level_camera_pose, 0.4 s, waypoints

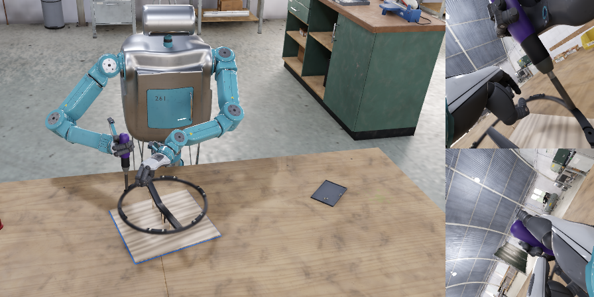R -240 793 1311, 88 -40 -25, -29 -5 -96, 0, tips 67 95 78, 21 30 76, 5 28 63. L -235 943 1264, -36 79 -49, 24 59 77, 4, tips 18 -33 107, 18 -61 108, 6 -44 74. Base. Camera 1093, 3 52 85, 100 -5 0
R440698578588460475471495404000t500500500i500500500m500500500 L441736566464579451524559577004t500500500i500500500m500500500 B500500500

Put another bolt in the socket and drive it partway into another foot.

R440698577588460475471495404000t497500502i501500490m501505494 Li500501500m501500499
